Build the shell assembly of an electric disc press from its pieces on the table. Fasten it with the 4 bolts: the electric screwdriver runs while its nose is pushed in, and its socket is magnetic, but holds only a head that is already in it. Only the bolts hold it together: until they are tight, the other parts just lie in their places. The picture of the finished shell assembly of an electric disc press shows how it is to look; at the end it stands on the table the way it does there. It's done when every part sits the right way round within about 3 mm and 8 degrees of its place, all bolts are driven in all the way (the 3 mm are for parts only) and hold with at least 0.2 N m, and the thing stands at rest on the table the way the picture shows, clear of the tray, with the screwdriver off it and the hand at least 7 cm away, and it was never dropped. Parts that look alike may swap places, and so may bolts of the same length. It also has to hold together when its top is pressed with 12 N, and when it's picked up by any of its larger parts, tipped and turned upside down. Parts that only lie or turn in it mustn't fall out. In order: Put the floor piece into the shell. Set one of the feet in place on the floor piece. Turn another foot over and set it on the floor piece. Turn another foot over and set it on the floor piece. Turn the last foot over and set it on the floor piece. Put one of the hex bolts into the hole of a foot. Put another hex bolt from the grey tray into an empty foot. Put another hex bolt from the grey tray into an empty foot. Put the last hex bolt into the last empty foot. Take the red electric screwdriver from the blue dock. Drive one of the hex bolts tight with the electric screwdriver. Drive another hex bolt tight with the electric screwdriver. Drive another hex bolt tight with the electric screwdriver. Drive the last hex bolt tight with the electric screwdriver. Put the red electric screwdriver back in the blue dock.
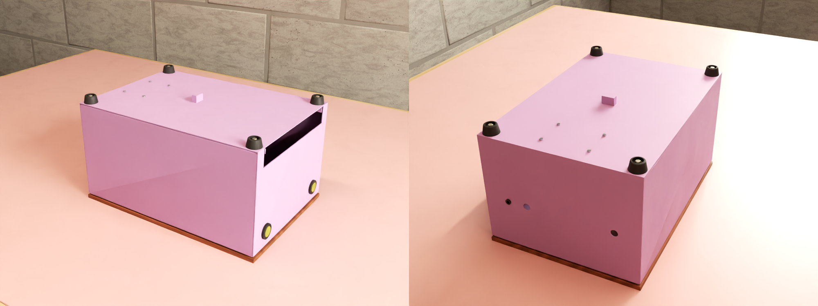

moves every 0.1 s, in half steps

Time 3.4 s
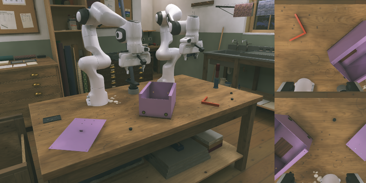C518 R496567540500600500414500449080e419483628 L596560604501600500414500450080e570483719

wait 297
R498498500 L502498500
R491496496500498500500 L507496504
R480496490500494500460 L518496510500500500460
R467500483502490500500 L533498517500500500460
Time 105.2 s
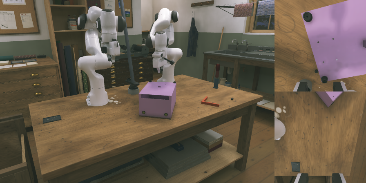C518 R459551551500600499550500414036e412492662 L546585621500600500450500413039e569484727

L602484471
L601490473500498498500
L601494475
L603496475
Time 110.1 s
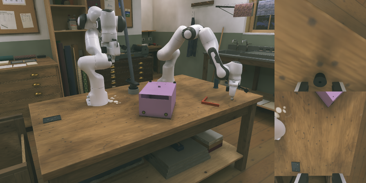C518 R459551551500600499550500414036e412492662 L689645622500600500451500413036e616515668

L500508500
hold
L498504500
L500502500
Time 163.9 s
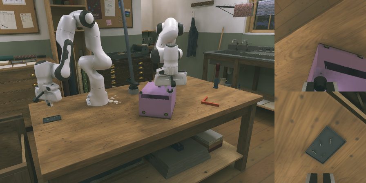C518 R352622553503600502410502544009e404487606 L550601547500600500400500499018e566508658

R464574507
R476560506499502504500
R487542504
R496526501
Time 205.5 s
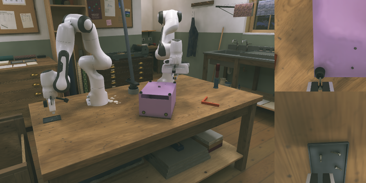C518 R352638562499600500539500408008e403493590 L570599615497600492404500528006e574483716

L500506498509500496500
L500508498511500494500
L498508498
L498506500502500498500
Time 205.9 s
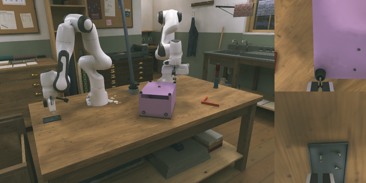C518 R352638562499600500539500408008e403493590 L570601615500600497404501528006e574483713

L500504500
L500504500
L500504500
L500504500
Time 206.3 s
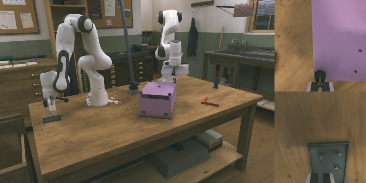C518 R352638562499600500539500408008e403493590 L570602615501600498404501528006e574483712

hold
hold
hold
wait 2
L500502500
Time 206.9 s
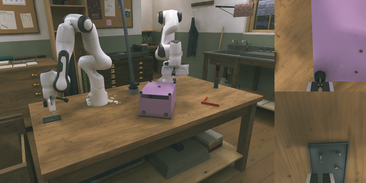C518 R352638562499600500539500408008e403493590 L570602615501600498404501528006e573483712

L500506502
L500508502
L500506500
L500504500
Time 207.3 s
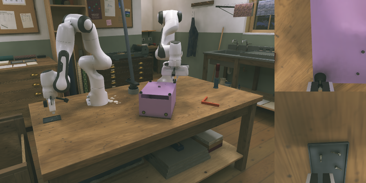C518 R352638562499600500539500408008e403493590 L570603615501600498404501528006e573483711

hold
L500502500
L500502500
hold
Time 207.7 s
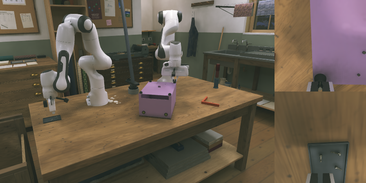C518 R352638562499600500539500408008e403493590 L570604615501600498404501528006e573483710

hold
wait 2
L500500500500500500515
L500500500500500500511
hold
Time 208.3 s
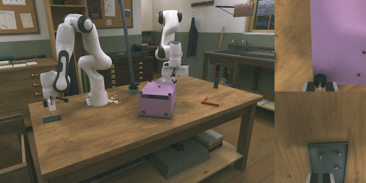C518 R352638562499600500539500408008e403493590 L570604615501600498404501528017e573483710

hold
hold
L500498500
L500494500
L500484500
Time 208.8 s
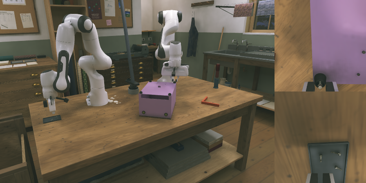C518 R352638562499600500539500408008e403493590 L570603615501600498404501528017e573483711

L500472500
L500466500
L500472500
L500482500
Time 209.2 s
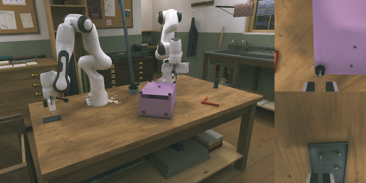C518 R352638562500600500539500408008e403493590 L570598615501600497404501528017e574483716

hold
hold
hold
hold
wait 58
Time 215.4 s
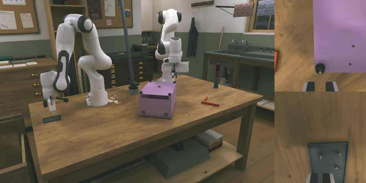C518 R352638562499600500539500408008e403493590 L570597615501600498404501528017e574483716

R500504498
R500512498
R500522500
R500528500
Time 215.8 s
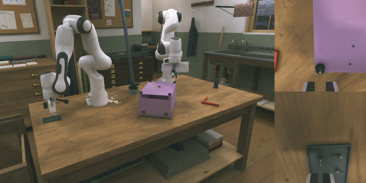C518 R352642562499600500539500408008e402495587 L570597615501600498404501528017e574483716

R500528500
R498522498
R500514500
R500510500
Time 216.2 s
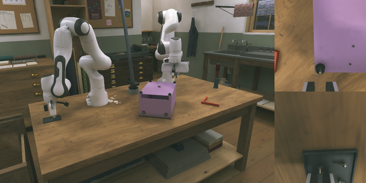C518 R352646562500600500539500408008e399498583 L570597615501600498404501528017e574483716

R500508500
R500506498
hold
R500502500
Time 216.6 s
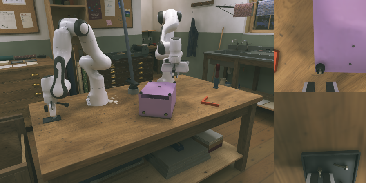C518 R352647561500600500539500408008e398499582 L570597615501600498404501528017e574483716

R500502500500500500497
hold
hold
hold
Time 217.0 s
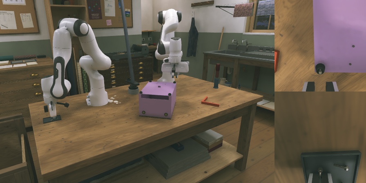C518 R352647561499600500539500408002e398499582 L570597615501600498404501528017e574483716

R500500500500500500497
hold
hold
R500500500500500500504
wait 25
R502494500 L498492500
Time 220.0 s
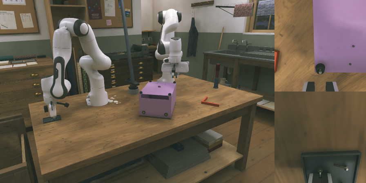C518 R352647561499600500539500408002e397499582 L570597615501600498404501528017e574483716

R502488498 L496484497500502500500
R505470493 L489468492
R510454490 L480456486500502500500
R520436482 L470438478500504500500
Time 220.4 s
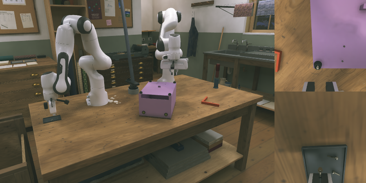C518 R353641560499600500539500408002e402495587 L567590613501600497404501529017e574483719

R530426473 L463430472502506500500
R539424467502498498500 L457430469502508500500
R547430467505496495500 L455436469502508500500
R556434466507496493500 L454436464502508500500
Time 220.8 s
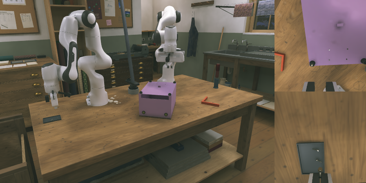C518 R361626553500600502539502408002e406486607 L559576607500600498406501534017e573483720

R561432461510494492500 L449432459502508500500
R563430458512492490500 L443430456500508500500
R569432452514490489500 L442432454500508500500
R573436451516490489500 L440432453500508500500
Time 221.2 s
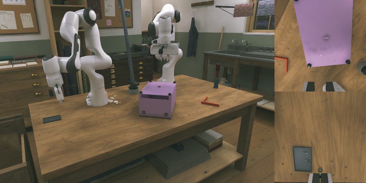C518 R377610544506599512545508411002e403484623 L546559597500600499408501540017e571483714

R577440452517492487500 L438434451502508500500
R578444454517492487500 L438440451502508500500
R582446455515490487500 L438448451502510500500
R586448456515490487500 L445456457500510500500
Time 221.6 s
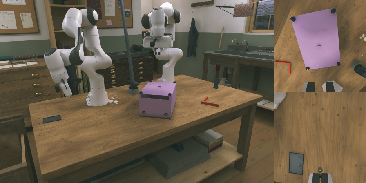C518 R393598534513596524551514415002e405484622 L533546587500600500411500546017e568484702

R588448458515492487500 L454466466500508500500
R589450461517492487500 L466478475
R591452463515492485500 L477490481500502500500
R594456466515492485500 L488496489500502500500
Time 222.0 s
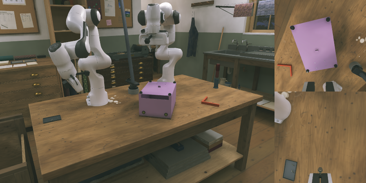C518 R409589527518592534556518419002e410484615 L526542582501600500413501549017e566486695

R594456470515492485500
R597458472515492485500
R600460477515492485500
R601462483516492483500
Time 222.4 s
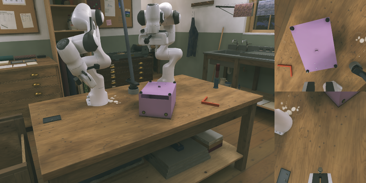C518 R432579522525585546563521426002e416485607 L526542582501600500413501549017e566486694

R602464488516492483500
R604466492516492481500
R606468499518492481500
R603470506518492481500
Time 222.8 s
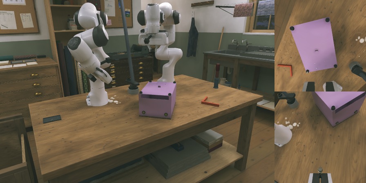C518 R453571521532576557570522432002e423487601 L526542582501600500413501549017e566486695

R605474515516492479500
R606476521516492479500
R605476525516494479500
R602480532517494477500
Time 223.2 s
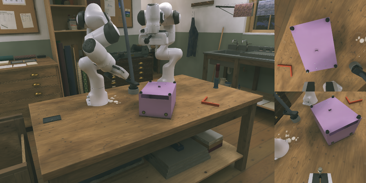C518 R474566526538564567576520438002e429489597 L526542582501600500413501549017e566486695

R600482540517494477500
R598486550519494477500
R593488557519494477500
R585492564517496475500
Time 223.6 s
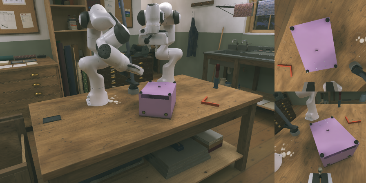C518 R494563537543549576582515445002e433490597 L526542582501600500413501549017e566486695

R582494569517496475500
R577496574519496475500
R574500580519496475500
R569506583517498475500
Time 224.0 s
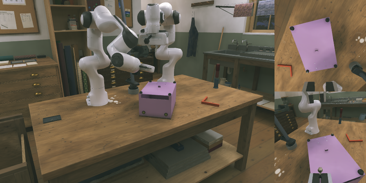C518 R507562551546533582585509449002e435489599 L526542582501600500413501549017e566486695

R563508584517498477500
R557512585514500478500
R552514586512500482500
R544516578509500487500
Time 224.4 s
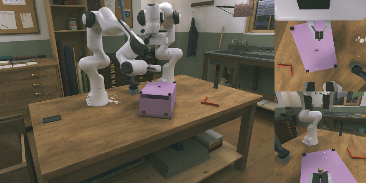C518 R521565572548516586587501451002e436488602 L526542582501600500413501549017e566486695

R536518566505500493500
R525514550
R516510532500502498500
R509506518
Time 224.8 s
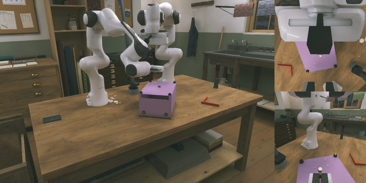C518 R525568581549513586587500451002e437488605 L526542582501600500413501549017e566486695

hold
hold
hold
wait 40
L500504500
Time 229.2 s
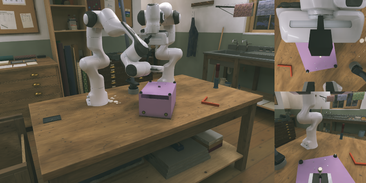C518 R525568582549513586587500450002e437488605 L526542582501600500413501549017e566486695

L500512500
L500522498
L500530498
L500534500
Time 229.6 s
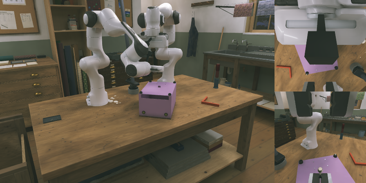C518 R525568582549513586587500450002e437488605 L526547581501600500413501549017e566487694

L500536500
L500536500
L498536500
L498536500
